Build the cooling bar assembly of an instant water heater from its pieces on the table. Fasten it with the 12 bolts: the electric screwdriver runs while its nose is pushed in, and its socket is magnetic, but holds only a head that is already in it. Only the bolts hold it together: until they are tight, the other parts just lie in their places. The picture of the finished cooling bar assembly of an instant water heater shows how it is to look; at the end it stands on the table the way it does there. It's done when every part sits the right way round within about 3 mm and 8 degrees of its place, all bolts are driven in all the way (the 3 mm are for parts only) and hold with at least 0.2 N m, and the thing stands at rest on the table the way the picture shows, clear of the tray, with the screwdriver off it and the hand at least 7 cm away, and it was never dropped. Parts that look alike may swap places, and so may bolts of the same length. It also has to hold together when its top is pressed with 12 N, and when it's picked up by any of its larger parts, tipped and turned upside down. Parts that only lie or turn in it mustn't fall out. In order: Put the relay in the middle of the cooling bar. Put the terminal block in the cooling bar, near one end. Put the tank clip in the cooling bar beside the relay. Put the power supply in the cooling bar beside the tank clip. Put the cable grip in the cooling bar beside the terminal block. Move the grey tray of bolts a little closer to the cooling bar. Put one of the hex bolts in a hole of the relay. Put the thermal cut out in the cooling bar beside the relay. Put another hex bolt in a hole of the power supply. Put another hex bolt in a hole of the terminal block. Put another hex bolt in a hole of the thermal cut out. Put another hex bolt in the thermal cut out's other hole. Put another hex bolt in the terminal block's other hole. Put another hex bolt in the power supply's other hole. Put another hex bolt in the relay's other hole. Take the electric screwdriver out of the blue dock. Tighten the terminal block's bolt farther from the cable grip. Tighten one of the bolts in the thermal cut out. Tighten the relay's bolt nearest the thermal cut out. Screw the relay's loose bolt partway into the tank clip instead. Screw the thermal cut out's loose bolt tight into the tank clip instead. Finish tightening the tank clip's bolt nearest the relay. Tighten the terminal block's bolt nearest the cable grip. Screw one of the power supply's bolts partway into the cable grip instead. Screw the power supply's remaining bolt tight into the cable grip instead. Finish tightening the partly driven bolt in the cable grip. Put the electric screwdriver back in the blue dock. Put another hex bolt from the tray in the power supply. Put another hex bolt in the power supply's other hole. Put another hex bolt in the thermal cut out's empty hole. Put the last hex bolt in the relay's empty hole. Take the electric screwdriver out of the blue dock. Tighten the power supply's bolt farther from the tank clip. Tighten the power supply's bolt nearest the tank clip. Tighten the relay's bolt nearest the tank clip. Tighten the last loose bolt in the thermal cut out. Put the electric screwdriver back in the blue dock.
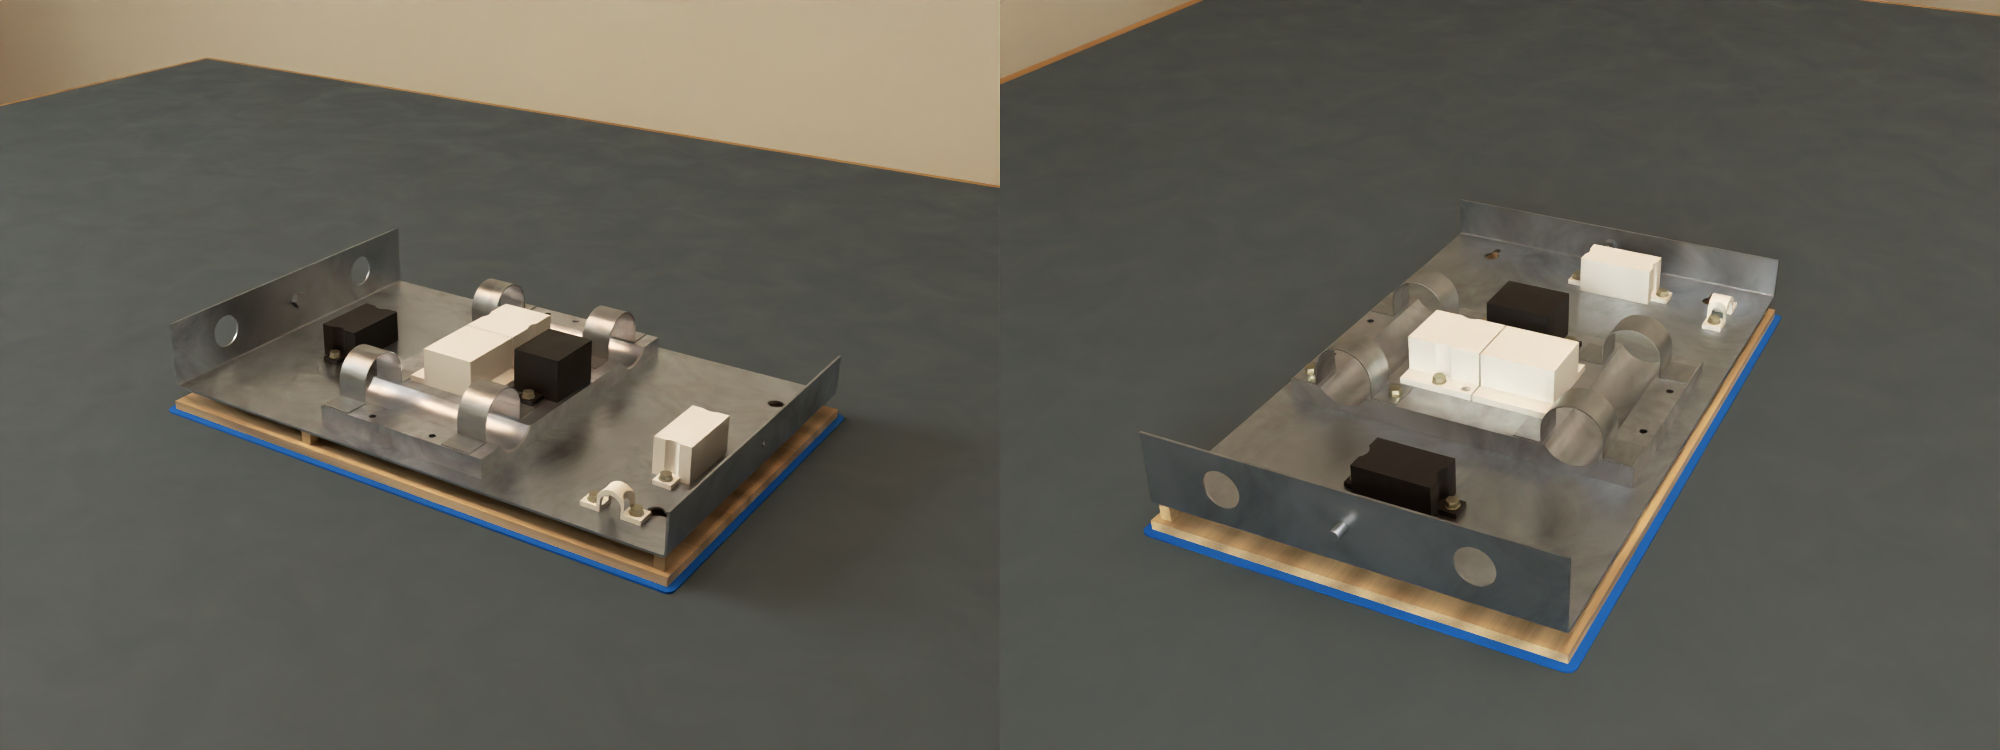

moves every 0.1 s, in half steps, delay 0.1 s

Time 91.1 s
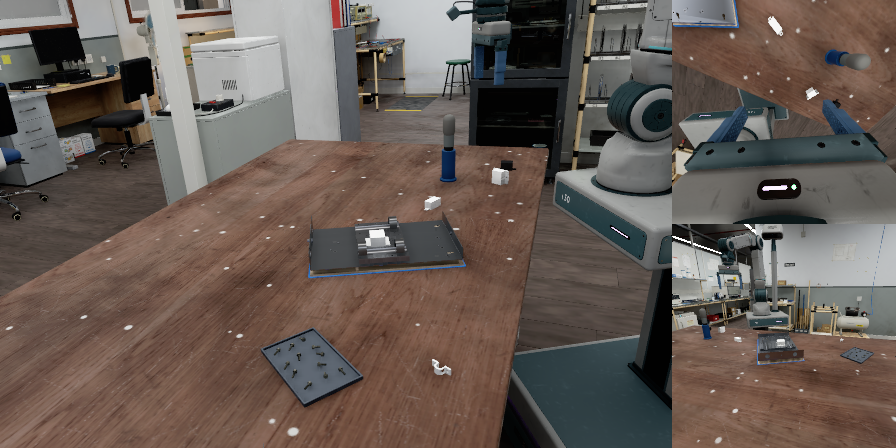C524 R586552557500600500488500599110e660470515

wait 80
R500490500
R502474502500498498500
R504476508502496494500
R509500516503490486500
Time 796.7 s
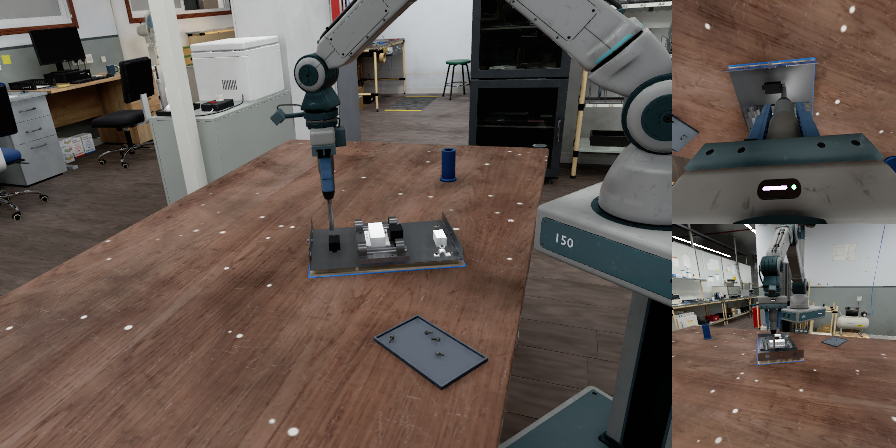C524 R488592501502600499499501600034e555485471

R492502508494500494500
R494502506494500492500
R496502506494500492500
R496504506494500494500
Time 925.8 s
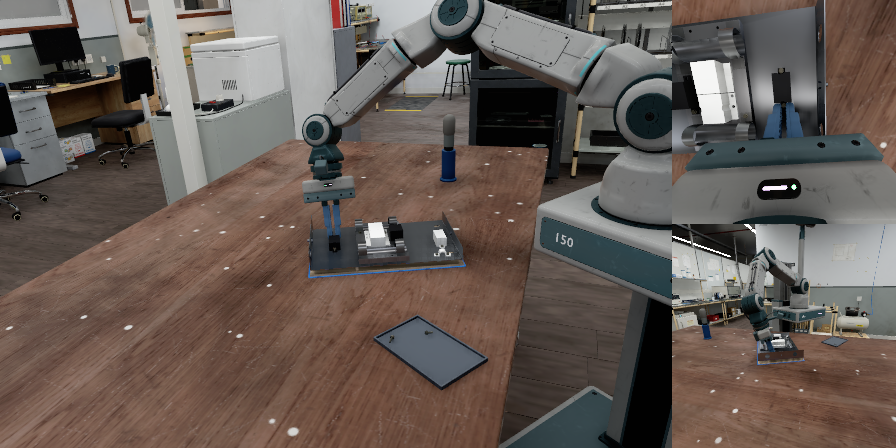C524 R489622502504595468400504499006e557516503

R502502502
R500502502
R498504502
R498504500
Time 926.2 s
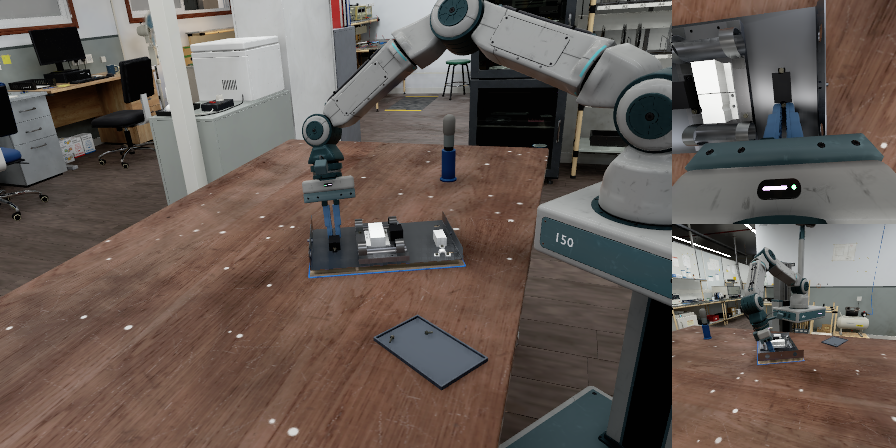C524 R489622502505594468400504498006e557516503

R498502498
hold
hold
R502502500
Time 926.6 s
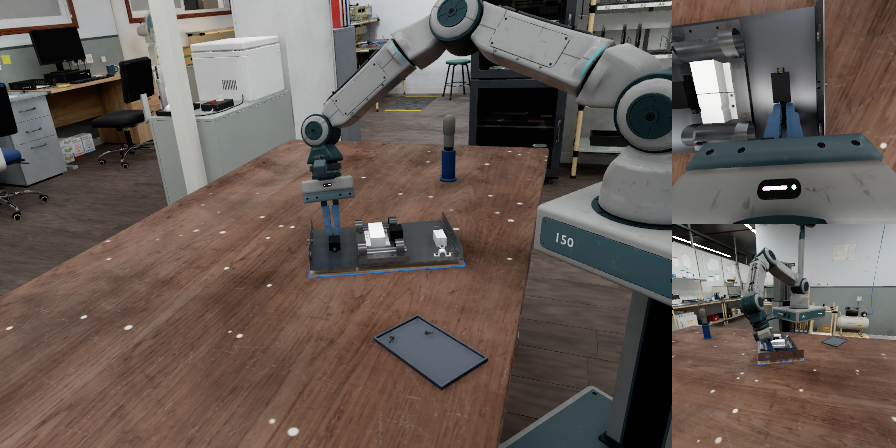C524 R489622502505595468400505498006e556516503

hold
hold
hold
hold
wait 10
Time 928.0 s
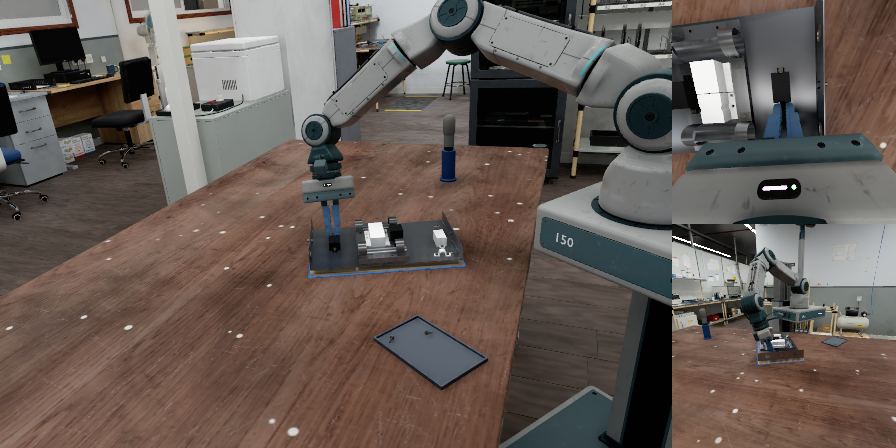C524 R489622502505595468400504498006e556516503

hold
hold
hold
hold
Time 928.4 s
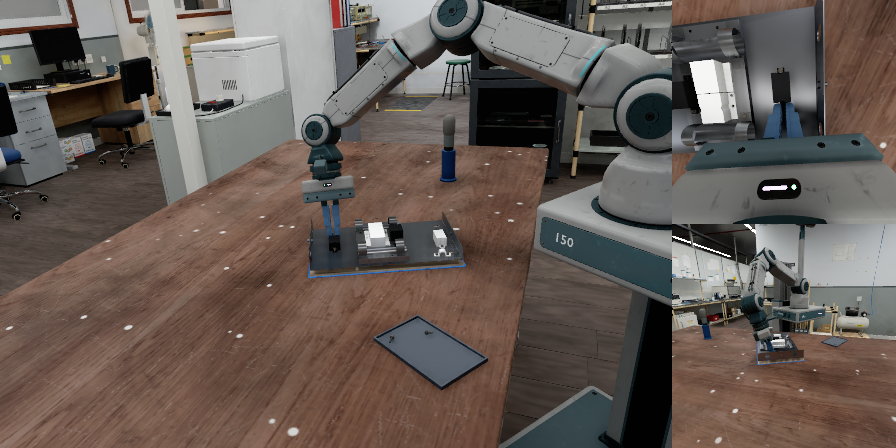C524 R489622502505595468400504498006e556516503

hold
hold
hold
hold
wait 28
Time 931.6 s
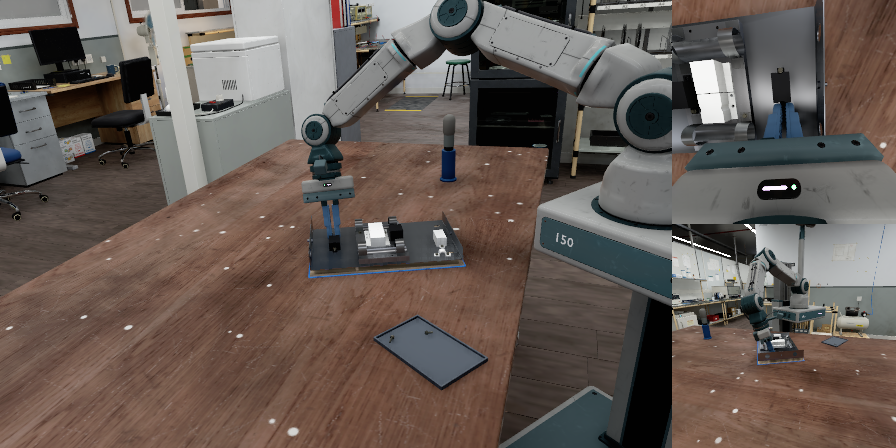C524 R489622502505595468400504498006e556516503

hold
hold
hold
hold
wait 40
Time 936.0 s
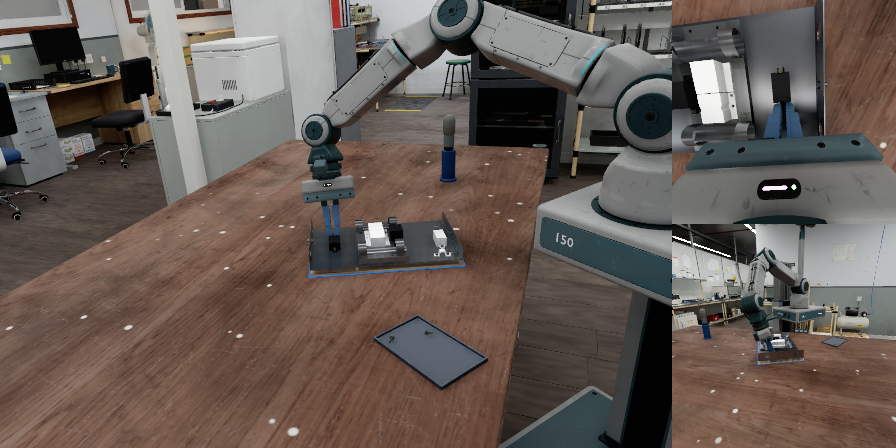C524 R489622502505595468400504498006e556516503

hold
hold
hold
hold
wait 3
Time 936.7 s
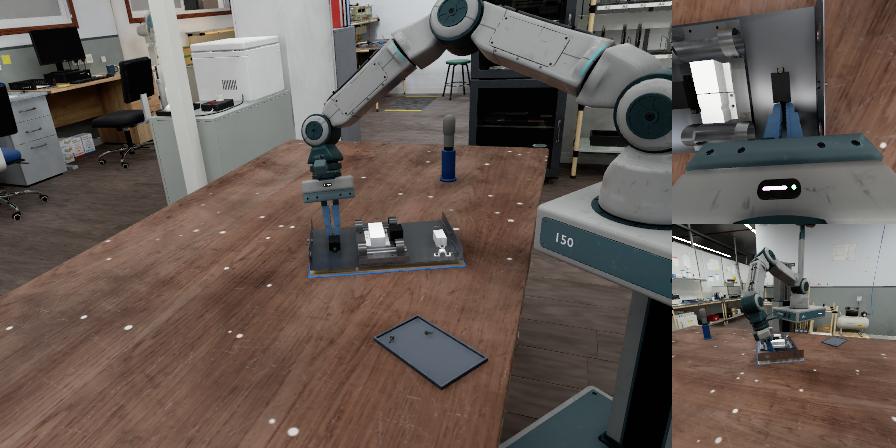C524 R489622502505595468400504498006e556516503

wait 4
R502500498
R502498498
hold
hold
hold
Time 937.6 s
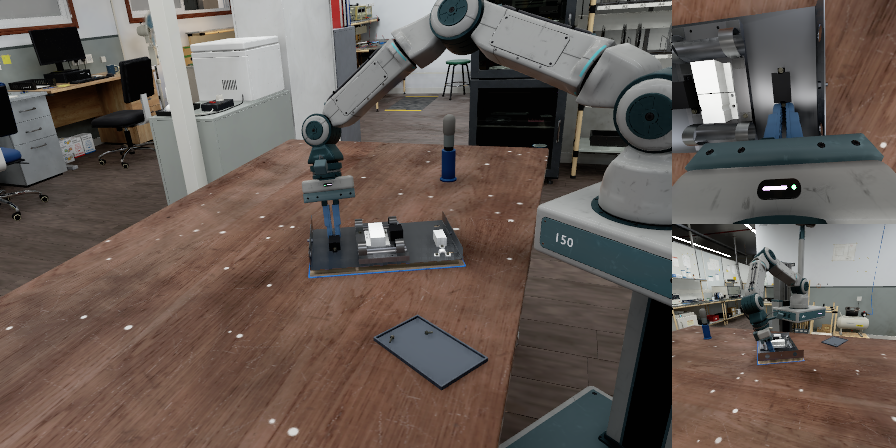C524 R489622502505595468400504498006e557516503

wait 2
R500498500500500500515
R500500500500500500506
R500500500
R500500500
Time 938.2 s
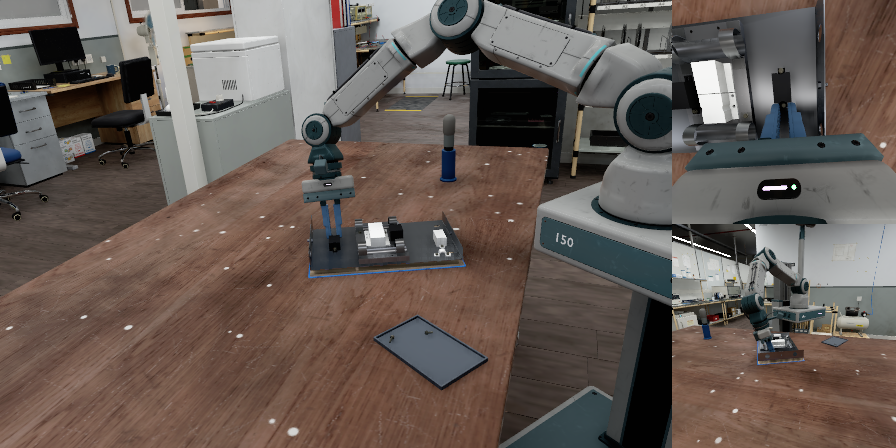C524 R489621502505595468400504498012e557516503

R500488502
R500470504502502500500
R506458498508508498500
R513454479516514497500
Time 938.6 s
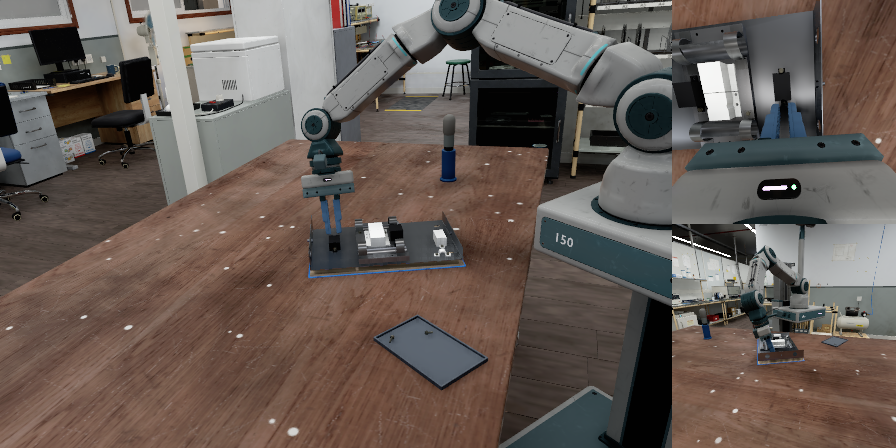C524 R489618502504595469400505500012e557514502

R518460461524518495500
R522470451528522495500
R523480445528524495500
R527484443528524493500
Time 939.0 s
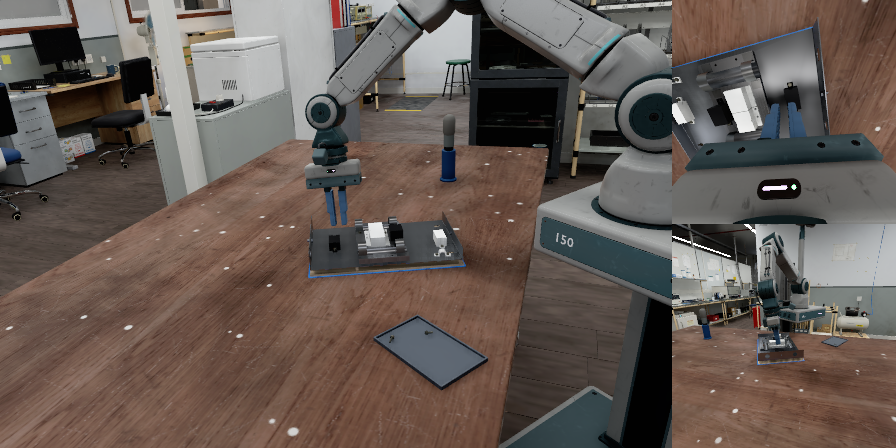C524 R493610494504599485401506515012e558498492

R527486441528526491500
R525488439525526489500
R525492439523526485500
R525494443521524481500
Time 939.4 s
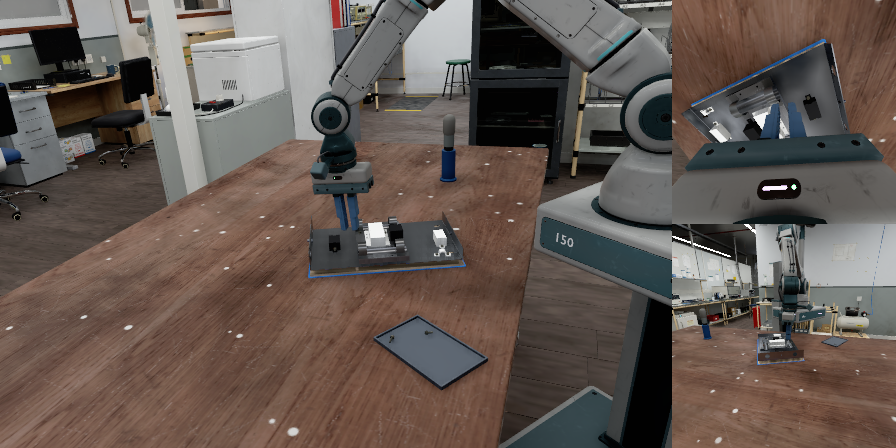C524 R499607481510599503407508535012e555487474

R523496441521524479500
R525498441521524477500
R525498439521524477500
R525500441521524479500
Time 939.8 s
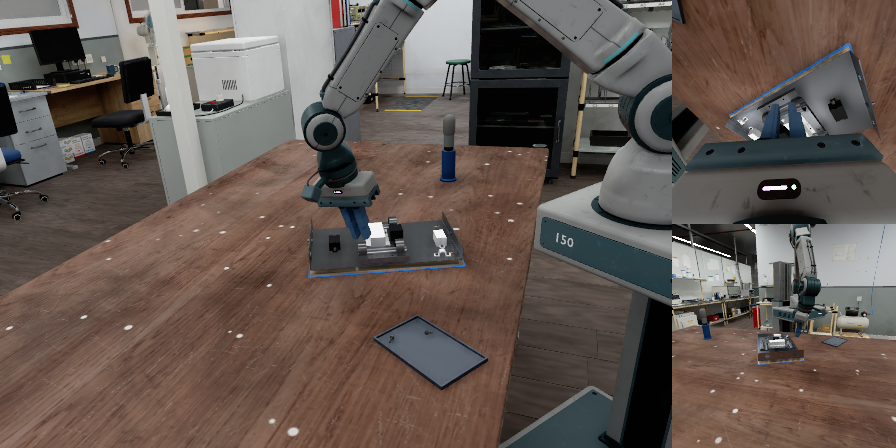C524 R504607469527595515416515553012e549486458

R525500441523524481500
R525500441523522481500
R523498441525522481500
R525500443525522481500
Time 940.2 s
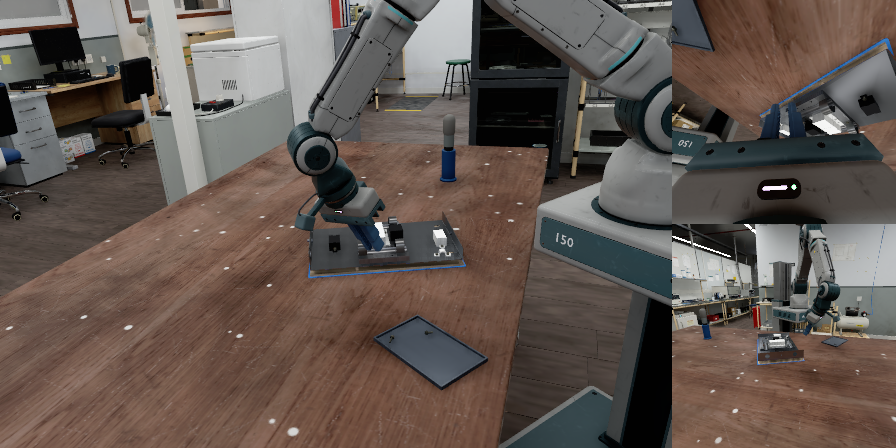C524 R510607456543587525429516569012e543489445

R523502441527520483500
R523500441527520483500
R525500437527520481500
R529506433525520481500e478544453
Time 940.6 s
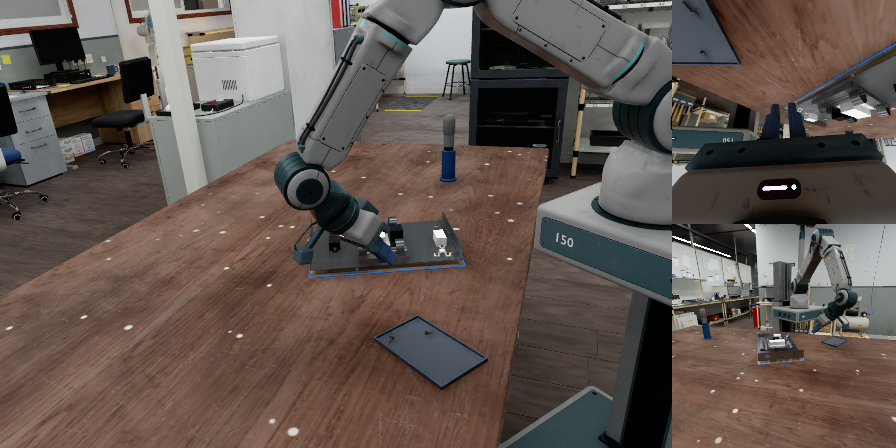C524 R515606443558575533442509581012e539495432

R531514428525520481500
R532520424523522479500
R534528422517522477500
R534534424513520477500
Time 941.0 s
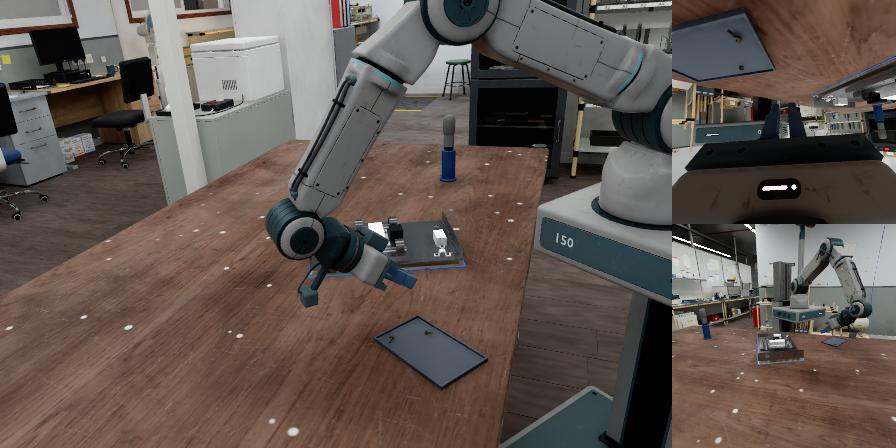C524 R521610428573559535456501590012e534506422

R527538439509516482500
R518542459505510488500
R509538478502506492500
R504530492
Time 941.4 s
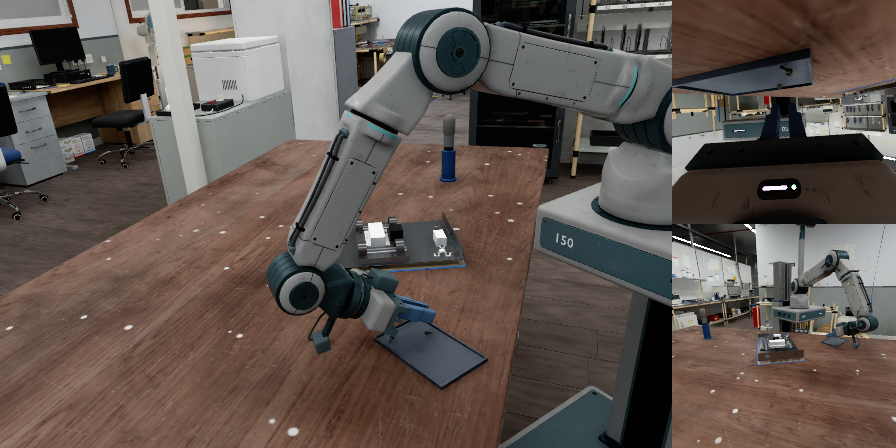C524 R526618416583547531465500594012e530519415

R500518498500502500500
R500508500
hold
hold
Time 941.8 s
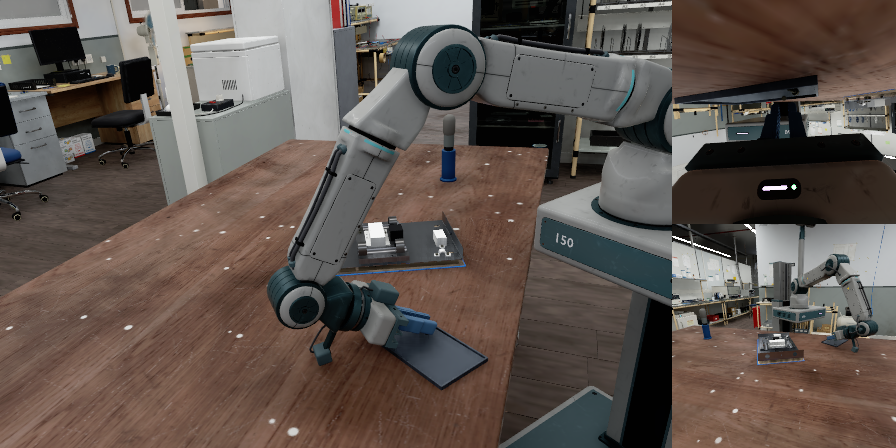C524 R526621416583547530467500594012e528524415

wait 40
R500500500500502500500
R498500500500514500500
R496502502500528502500
R496502504500532500500
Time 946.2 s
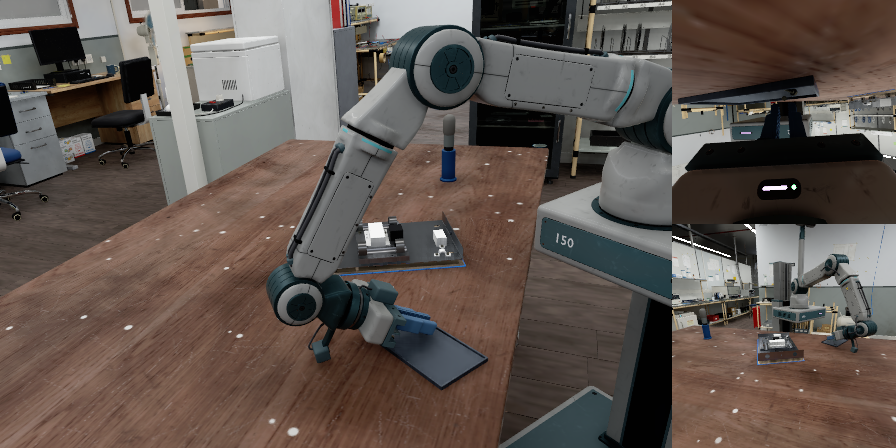C524 R526621416585547524473500596012e528524416

R498504502500526498500
R500508500500516500500
R500510500
R500508498
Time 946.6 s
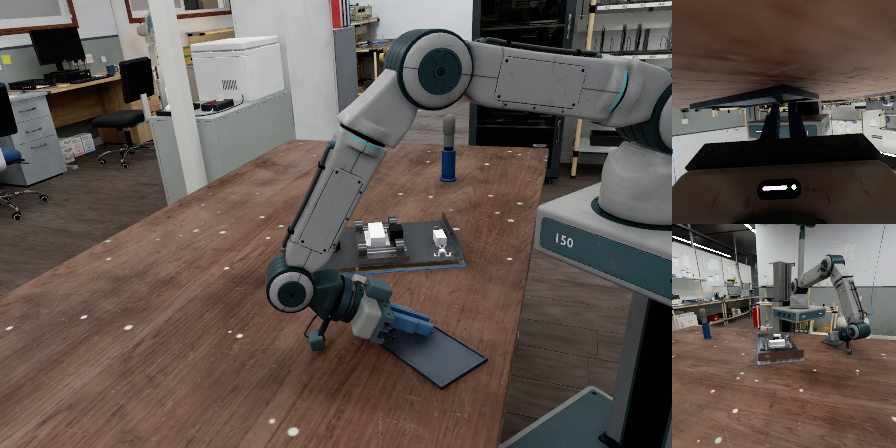C524 R526623416588547510489500599012e527525422

R500506498
hold
hold
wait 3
R500500500500500500497
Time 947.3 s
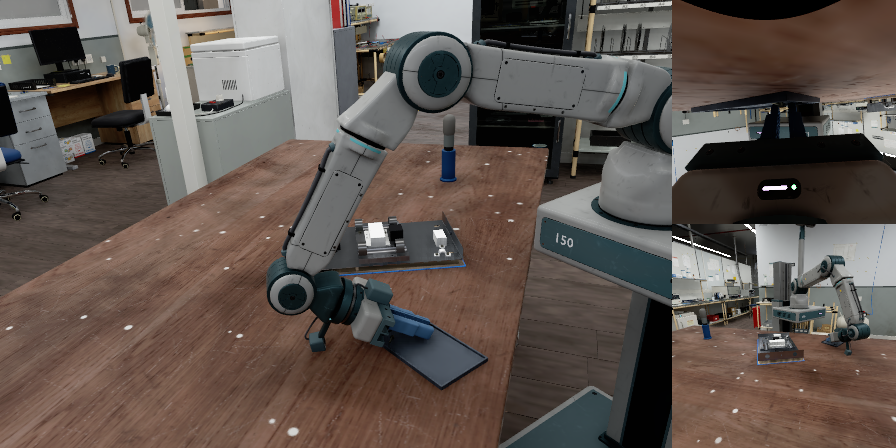C524 R526624416588547510489500599012e526526422

hold
R500500500500500498497
hold
R500498500500500500500
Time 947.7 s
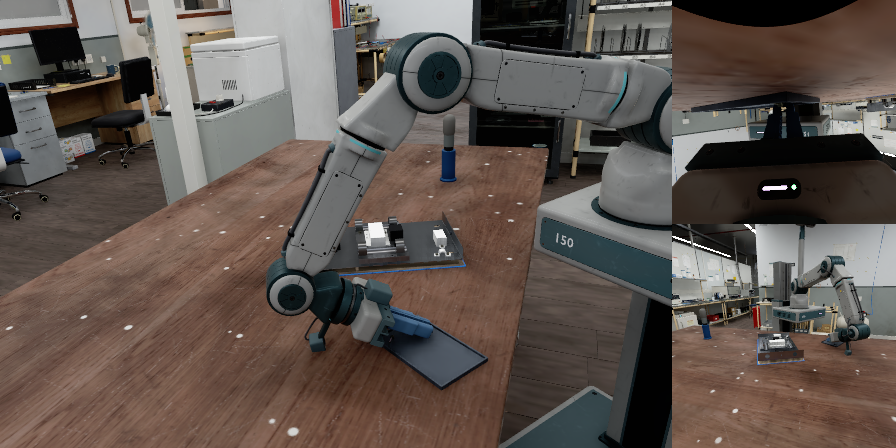C524 R526624416588546510489500599006e526526422

R500488500
R500478500
R500476500500500500506
R500480500
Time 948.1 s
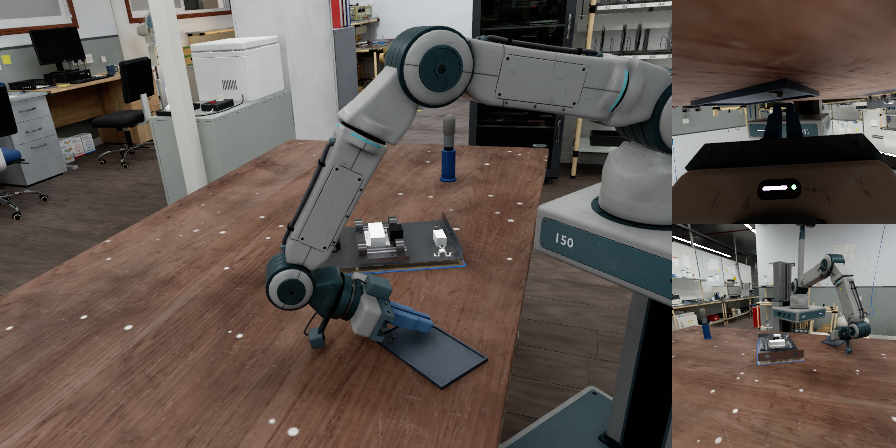C524 R526621416588547510489500599006e527524422

R500488500
hold
hold
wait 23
R500504500
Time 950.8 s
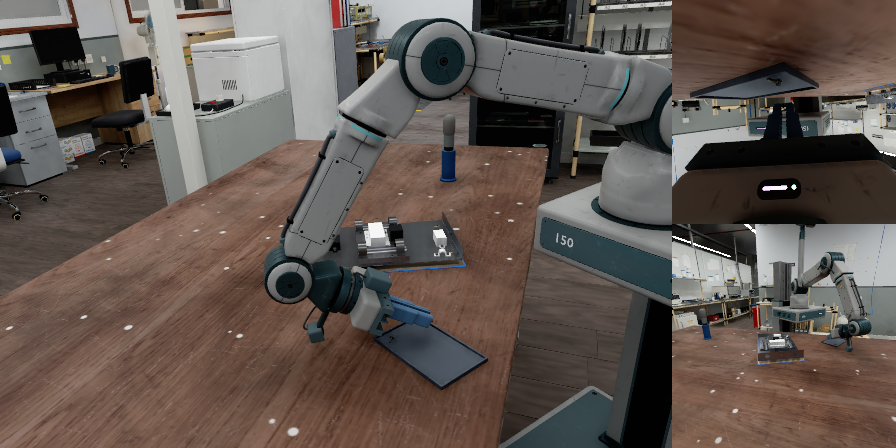C524 R526619416588547510489500599006e527522422

R500512500
R500518500
R502520500
R502516500
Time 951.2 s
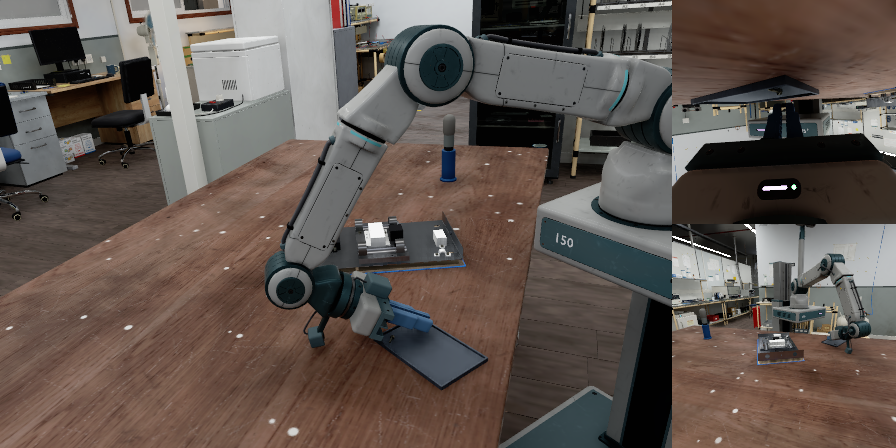C524 R526621416588547510489500599006e527524422

R500510500
R498506500
hold
hold
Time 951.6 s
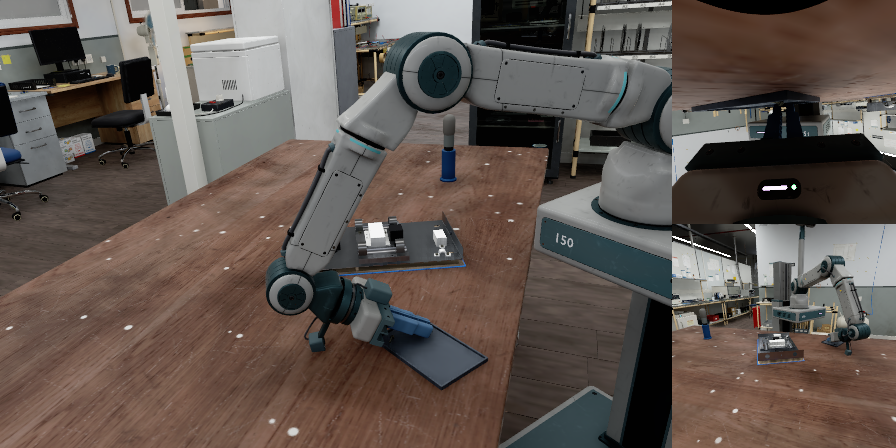C524 R526623416588547510489500599006e526526422

R502500500
hold
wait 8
R500500500500500500514
R500500500500500500506
